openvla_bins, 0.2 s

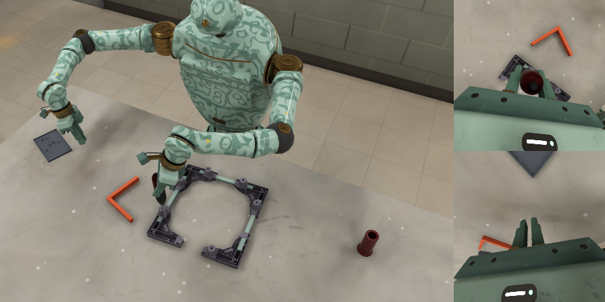R -533 -42 1465, 26 74 62, -5 -63 77, 9. L -205 108 1172, -43 62 65, -6 -74 67, 32. Base. Camera 1134, 0 -67 -74

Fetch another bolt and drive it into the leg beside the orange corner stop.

106 124 135 147 161 174 23 128 128 128 128 128 128 50 128 128 128
